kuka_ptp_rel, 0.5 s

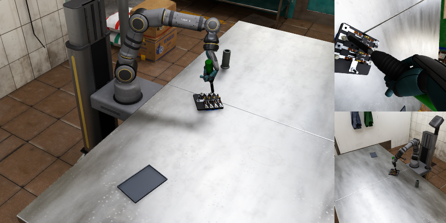R joints -31 10 -12 85 -31 82 13, 448 34 139, -40 -52 -76, 91 -14 -38, 0, tips 14 51 98, 19 56 103, 4 34 100. Torso joints 309. Base. Camera 994 -1151 949, -41 68 -61, 85 53 1

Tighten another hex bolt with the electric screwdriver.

PTP_REL {A1 0.34, A2 0.76, A3 0.10, A4 -0.27, A5 0.87, A6 0.57, A7 -1.51}
GRIP(0.5)
